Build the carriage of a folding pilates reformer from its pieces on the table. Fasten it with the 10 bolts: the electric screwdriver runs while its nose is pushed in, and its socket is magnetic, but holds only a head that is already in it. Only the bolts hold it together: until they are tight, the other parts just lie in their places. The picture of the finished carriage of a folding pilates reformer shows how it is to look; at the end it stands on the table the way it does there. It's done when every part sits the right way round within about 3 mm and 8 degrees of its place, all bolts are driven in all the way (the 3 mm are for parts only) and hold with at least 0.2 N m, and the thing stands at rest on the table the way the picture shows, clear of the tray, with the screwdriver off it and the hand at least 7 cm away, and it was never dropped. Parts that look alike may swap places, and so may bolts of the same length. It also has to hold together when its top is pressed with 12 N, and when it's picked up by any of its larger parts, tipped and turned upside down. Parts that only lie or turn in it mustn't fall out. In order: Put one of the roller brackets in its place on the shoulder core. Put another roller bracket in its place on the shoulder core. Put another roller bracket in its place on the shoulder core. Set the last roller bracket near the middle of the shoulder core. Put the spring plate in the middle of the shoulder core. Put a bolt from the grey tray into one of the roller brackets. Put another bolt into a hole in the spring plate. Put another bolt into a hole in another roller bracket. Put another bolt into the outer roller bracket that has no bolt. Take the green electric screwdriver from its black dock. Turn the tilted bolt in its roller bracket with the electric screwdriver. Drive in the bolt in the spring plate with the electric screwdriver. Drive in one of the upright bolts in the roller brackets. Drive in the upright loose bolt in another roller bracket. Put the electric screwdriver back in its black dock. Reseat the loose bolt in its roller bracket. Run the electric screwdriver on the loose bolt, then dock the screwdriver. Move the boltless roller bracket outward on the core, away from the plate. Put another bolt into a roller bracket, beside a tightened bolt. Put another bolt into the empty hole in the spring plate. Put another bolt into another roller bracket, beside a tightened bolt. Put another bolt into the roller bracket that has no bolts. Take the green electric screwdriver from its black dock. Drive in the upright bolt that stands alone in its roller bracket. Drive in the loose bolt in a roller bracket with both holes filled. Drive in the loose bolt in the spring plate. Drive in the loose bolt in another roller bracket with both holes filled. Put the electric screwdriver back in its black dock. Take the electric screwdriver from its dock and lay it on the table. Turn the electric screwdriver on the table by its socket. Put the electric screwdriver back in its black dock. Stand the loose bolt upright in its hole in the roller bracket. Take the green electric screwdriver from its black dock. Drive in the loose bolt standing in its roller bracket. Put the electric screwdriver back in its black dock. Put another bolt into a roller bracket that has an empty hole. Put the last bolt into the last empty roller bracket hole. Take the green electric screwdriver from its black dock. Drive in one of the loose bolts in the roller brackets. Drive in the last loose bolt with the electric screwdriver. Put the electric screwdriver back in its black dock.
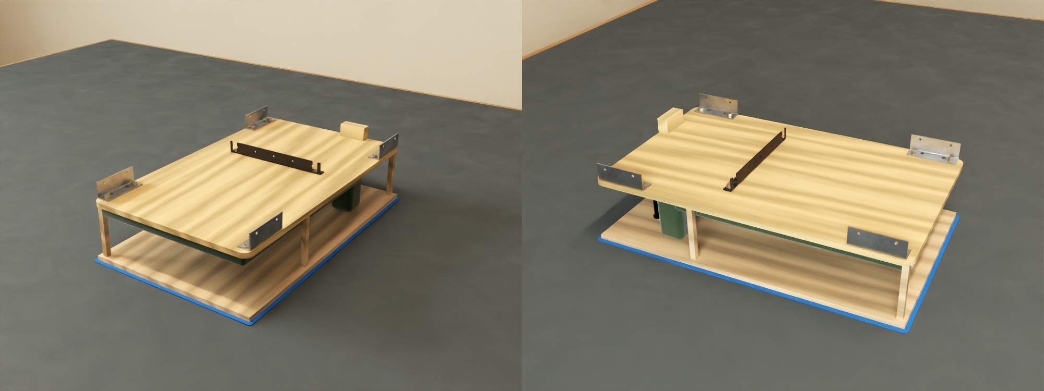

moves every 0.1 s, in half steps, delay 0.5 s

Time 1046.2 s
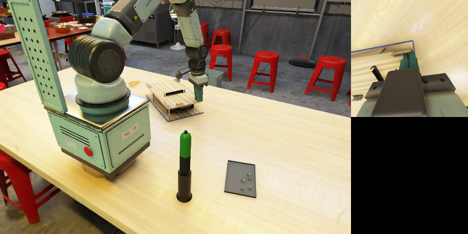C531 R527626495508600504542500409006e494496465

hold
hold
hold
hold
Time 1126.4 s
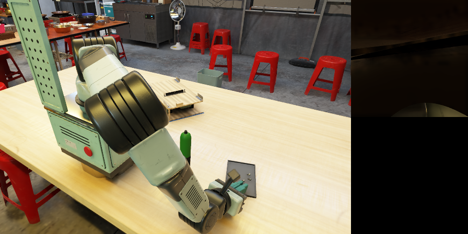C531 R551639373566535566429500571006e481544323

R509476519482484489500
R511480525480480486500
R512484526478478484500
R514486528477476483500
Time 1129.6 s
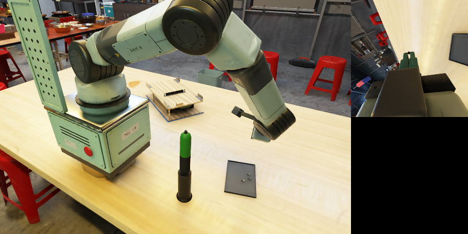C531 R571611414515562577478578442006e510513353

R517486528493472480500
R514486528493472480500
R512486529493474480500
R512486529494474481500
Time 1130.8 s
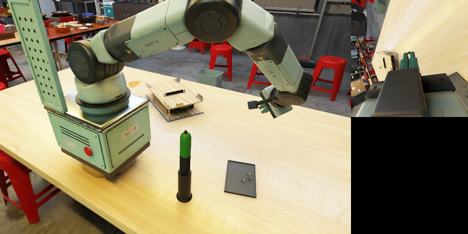C531 R580602431500568573548564440006e519512367

R478498559494472478500
R473500563494472478500
R467502569496470480500
R467506569496470480500
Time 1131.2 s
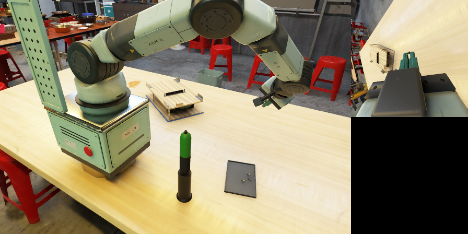C531 R580599439497571570568553450006e521511372

R467504569496472480500
R467502569496472480500
R468500570494470478500
R470500569494470478500
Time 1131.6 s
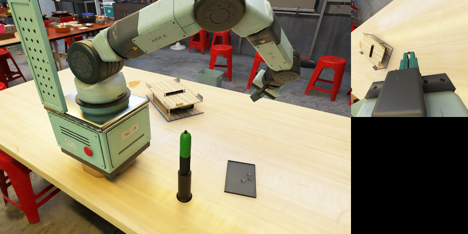C531 R575599452493574566584540464006e522508378

R470500569496470480500
R469500567494470481500
R469498567494470481500
R470498566496470480500
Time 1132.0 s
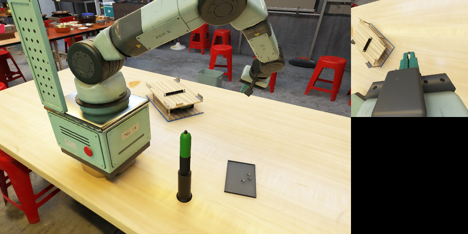C531 R568600466491578562595525482006e524506386

R469500567496468480500
R467500569494468481500
R467500571494468481500
R469500567494468481500
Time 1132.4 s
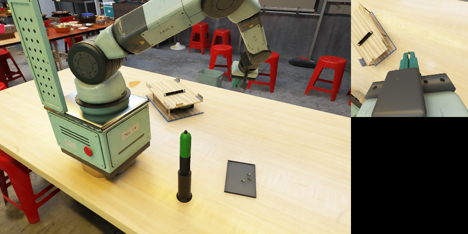C531 R561600480489582557599511503006e524504397

R467500566493468482500
R469500565493468482500
R469502565493468482500
R467504563494468484500
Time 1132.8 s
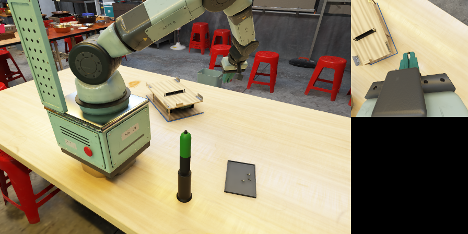C531 R554600495488585551596497526006e524502410

R466502564494466484500
R462502565492466485500
R459504560492466485500
R454508551492466485500
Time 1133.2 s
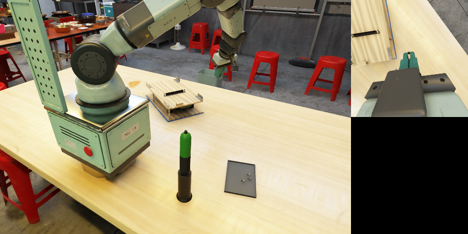C531 R548600509488589544586487549006e522502423

R443512542492464485500
R432514535491466487500
R423514527492466488500
R415514524491466489500
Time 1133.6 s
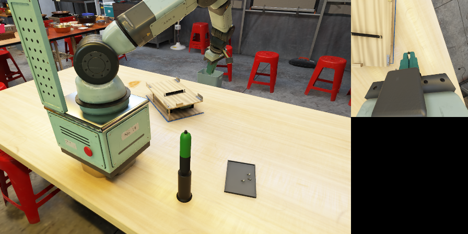C531 R540601522488592537570482569006e519503437

R416516523492466491500
R425514520493470492500
R457508511496482495500
hold
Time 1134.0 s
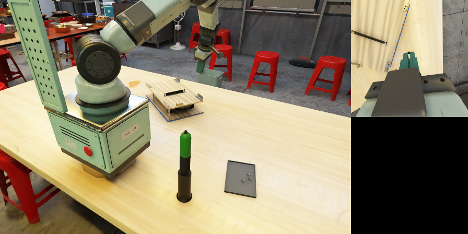C531 R526603529489595528549480585006e514502447

hold
hold
hold
R500500500
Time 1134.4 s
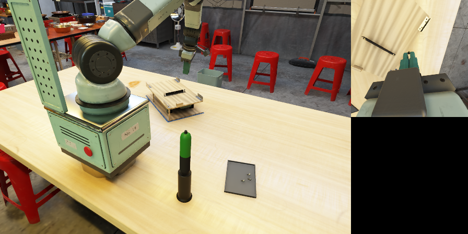C531 R512606533490597522529482594006e508501454

R490502504499496498500
R460512509495482497500
R431520515492470494500
R416522520491464492500
R416520523491464492500
R416520523490464495500
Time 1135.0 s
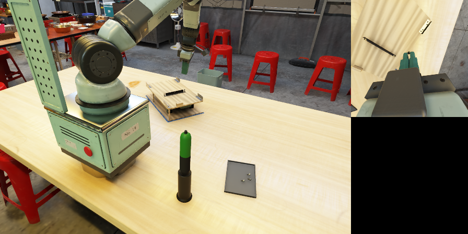C531 R511606533489597521528482594006e508501455

R416520520492464497500
R415518518492462497500
R415516518492462497500
R424516519492466497500
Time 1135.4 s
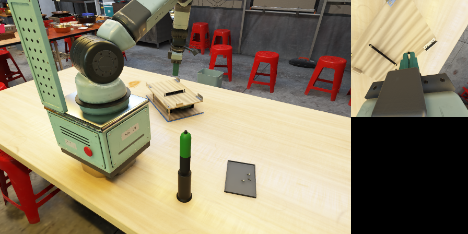C531 R495610537490599512505488599006e501503464

R431520518492470497500
R445524516493474498500
R462528512496482501500
R478528508498490501500
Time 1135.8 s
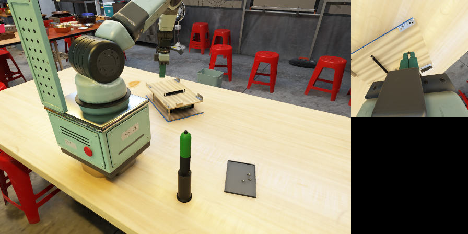C531 R478614541491600504478494597006e494507473

R491524505500496500500
R498518501
R500510500
R500504500
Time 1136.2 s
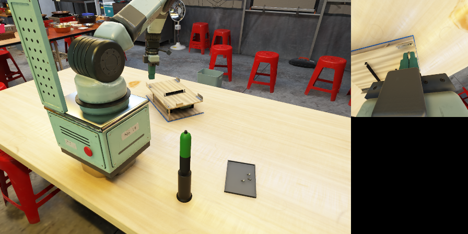C531 R466619544492600497460499592006e488514481

hold
hold
hold
hold
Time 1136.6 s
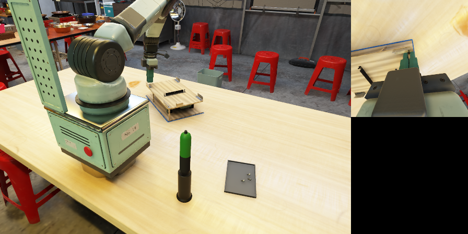C531 R465623544492600497458500591006e487516482

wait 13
R500502500
R498506501499498498500
R498510501
R500512500500500500500
R502510499
R500508500
R500508500
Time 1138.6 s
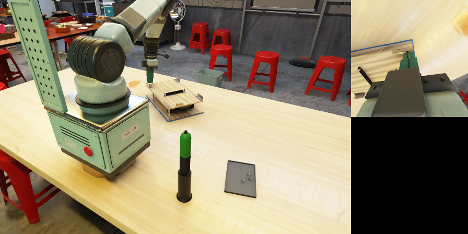C531 R465624544492600497458500591006e487517483

R500508500
R503508500
hold
R503506500
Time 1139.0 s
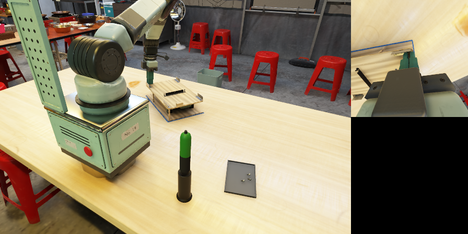C531 R465626544492600496458500591006e487518483

hold
R503504500
hold
hold
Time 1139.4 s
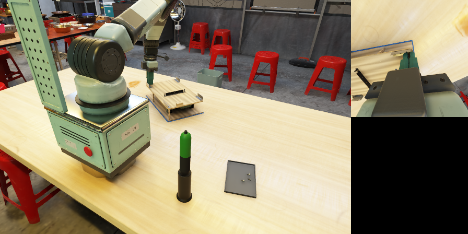C531 R465626544491600496458500591006e487519483

hold
hold
hold
hold
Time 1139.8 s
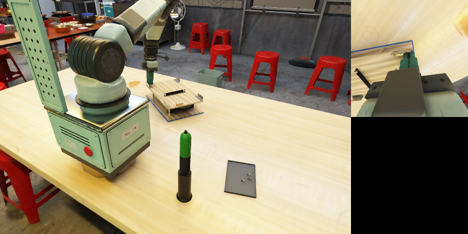C531 R465626544492600496458500591006e487519483

hold
hold
Re486494505
hold
hold
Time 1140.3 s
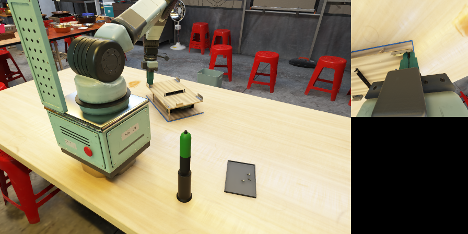C531 R465626544492600496458500591006e487519483

hold
hold
hold
hold
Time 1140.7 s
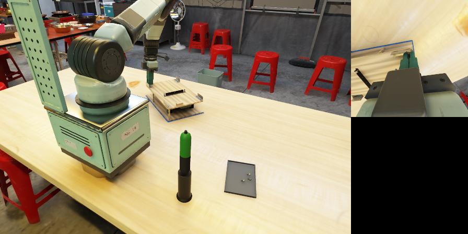C531 R465626544492600496458500591006e485517484

hold
hold
hold
hold
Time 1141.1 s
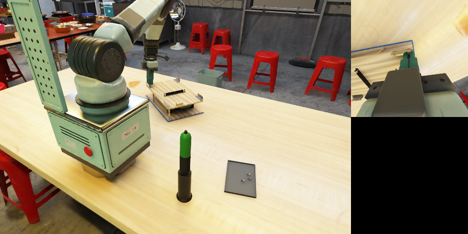C531 R465626544492600496458500591006e485517484

R499504498
R497506497
R499506498
hold
R499504498
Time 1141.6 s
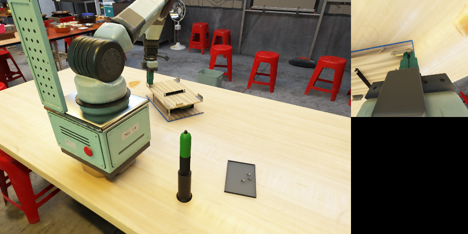C531 R465626544492600496458500591006e485517484

hold
R497504500
R497506500
R499506498
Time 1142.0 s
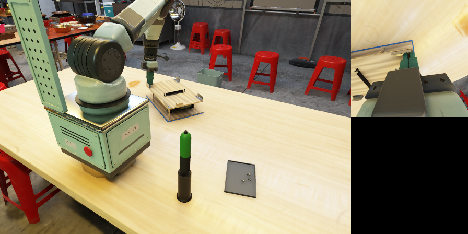C531 R465626544492600497458500591006e485517484

hold
R499504498
hold
hold
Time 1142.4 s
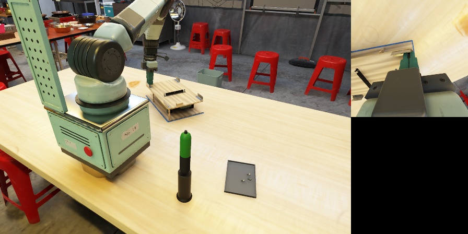C531 R465626544492600496458500591006e485517484

R499506498
hold
hold
hold
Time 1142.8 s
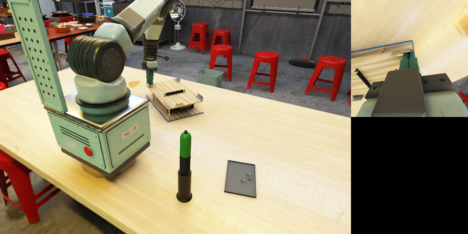C531 R465626544492600497458500591006e485517484

hold
hold
hold
Re488496505
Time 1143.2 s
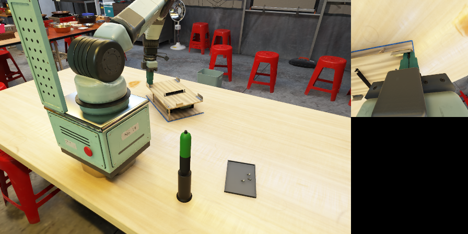C531 R465626544492600497458500591006e485517484

hold
hold
hold
hold
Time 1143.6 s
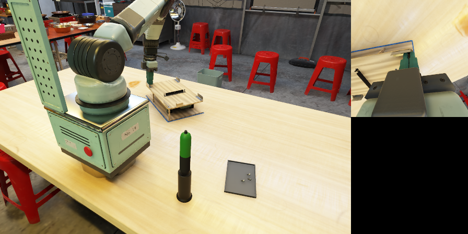C531 R465626544492600497458500591006e485517484

hold
hold
hold
hold
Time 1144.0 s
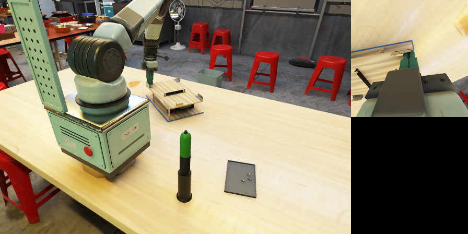C531 R465626544492600497458500591006e484516484

hold
hold
hold
R502506499
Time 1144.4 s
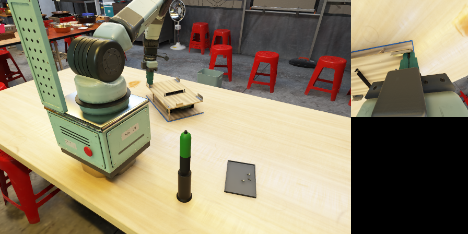C531 R465626544492600497458500591006e484516484

R502504499
R500504497
R499504496
R496506495
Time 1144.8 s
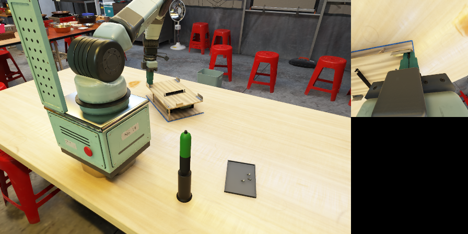C531 R465626544492600497458500591006e484516484

R497506497
R500506500
R503504500
hold
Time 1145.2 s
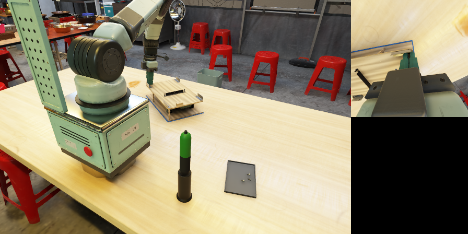C531 R465626544492600497458499591006e484516484

R501506502
R497506500
R496504498
hold
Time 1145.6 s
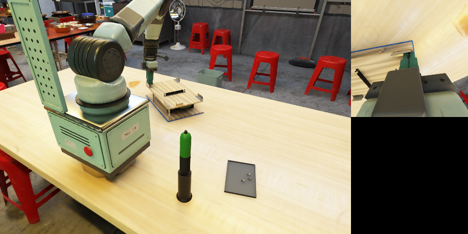C531 R465626544492600496458500591006e484516484

hold
R498504501
R501504502
hold
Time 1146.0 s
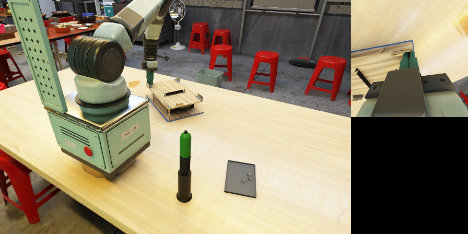C531 R465626544492600497458500591006e484516484

R499506498
R499504498
hold
hold
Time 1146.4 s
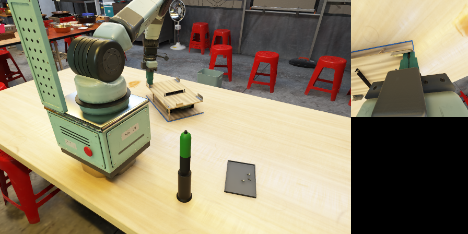C531 R465626544492600496458500591006e484516484

hold
hold
hold
hold
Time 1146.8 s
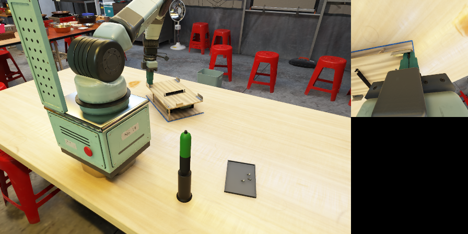C531 R465626544492600497458500591006e484516484

hold
Re490498504
hold
hold
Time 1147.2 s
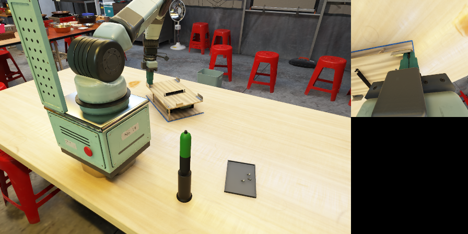C531 R465626544492600497458500591006e484516484

hold
hold
hold
hold
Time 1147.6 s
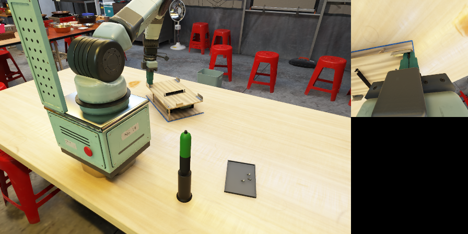C531 R465626544492600497458500591006e483516484

hold
hold
hold
hold
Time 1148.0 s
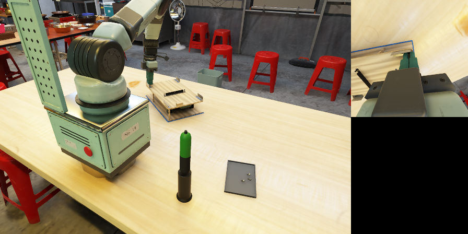C531 R465626544492600497458500591006e483516484

hold
hold
R502506499
R503504497
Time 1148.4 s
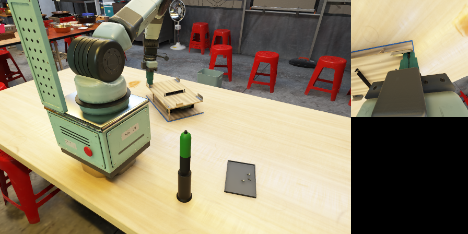C531 R465626544492600497458500591006e483516484

R502504496
R497504497
R496504498
hold
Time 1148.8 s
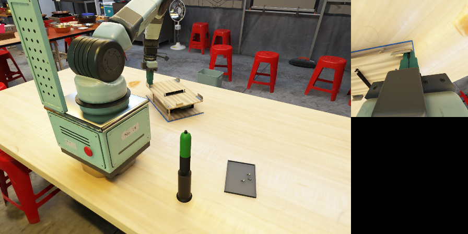C531 R465626544492600497458500591006e483516484

R499506498
R501506502
hold
R500504503
